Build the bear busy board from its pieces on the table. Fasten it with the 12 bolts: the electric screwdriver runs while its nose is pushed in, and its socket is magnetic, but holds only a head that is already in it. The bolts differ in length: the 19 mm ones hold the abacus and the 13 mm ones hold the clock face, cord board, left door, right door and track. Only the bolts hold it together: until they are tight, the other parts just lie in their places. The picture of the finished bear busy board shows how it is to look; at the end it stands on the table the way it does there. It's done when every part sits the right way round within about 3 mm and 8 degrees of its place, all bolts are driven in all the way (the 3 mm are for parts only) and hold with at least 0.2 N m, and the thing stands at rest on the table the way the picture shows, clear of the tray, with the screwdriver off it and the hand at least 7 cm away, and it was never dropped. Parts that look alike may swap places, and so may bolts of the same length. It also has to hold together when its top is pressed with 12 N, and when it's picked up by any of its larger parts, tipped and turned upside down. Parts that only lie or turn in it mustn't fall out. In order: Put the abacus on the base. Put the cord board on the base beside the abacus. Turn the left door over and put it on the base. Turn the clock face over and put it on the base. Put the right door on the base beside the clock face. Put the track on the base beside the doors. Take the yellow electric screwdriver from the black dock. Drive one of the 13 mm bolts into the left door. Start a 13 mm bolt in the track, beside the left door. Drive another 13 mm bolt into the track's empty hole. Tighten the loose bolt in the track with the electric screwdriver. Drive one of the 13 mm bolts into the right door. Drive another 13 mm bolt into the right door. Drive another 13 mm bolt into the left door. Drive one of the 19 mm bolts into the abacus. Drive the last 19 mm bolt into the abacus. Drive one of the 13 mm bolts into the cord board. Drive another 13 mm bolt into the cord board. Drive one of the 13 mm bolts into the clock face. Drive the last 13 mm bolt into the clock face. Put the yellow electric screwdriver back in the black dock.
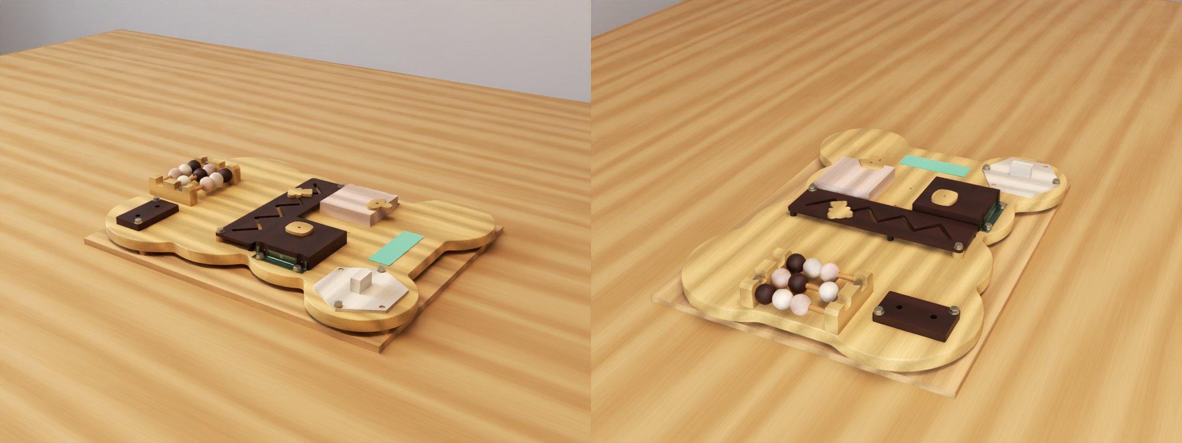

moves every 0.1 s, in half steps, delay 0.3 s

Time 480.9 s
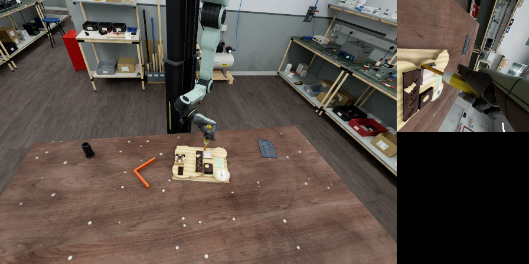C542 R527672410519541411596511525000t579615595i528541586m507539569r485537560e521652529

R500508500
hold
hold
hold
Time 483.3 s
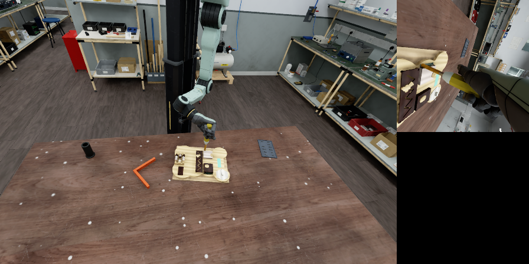C542 R528671411524539411595511530000t580615595i529541587m507539570r484537560e521652528

hold
hold
hold
hold
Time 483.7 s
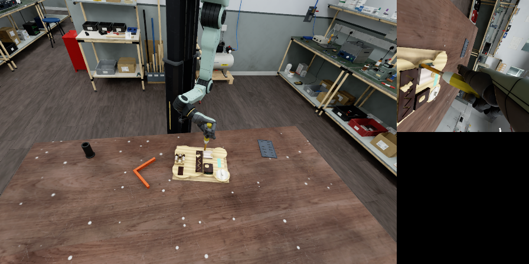C542 R528670411524539411595511530000t580615595i529541587m507539570r484537560e521652528

hold
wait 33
R500486500
R500470500
R500454500
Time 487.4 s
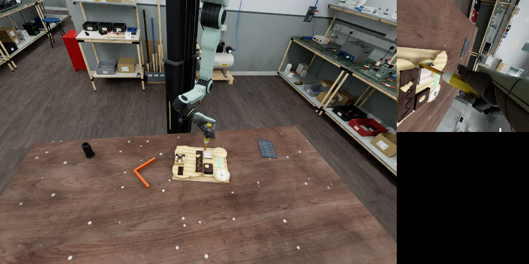C542 R528670411524539411595511530000t580615595i529541587m507539570r484537560e521652528

R500444500
R501448502
R501462502
R500478500
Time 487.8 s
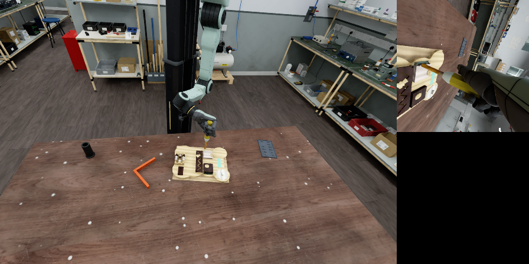C542 R528662411524539411595511530000t580615595i529541587m507539570r484537560e520652526

hold
R500498500
hold
hold
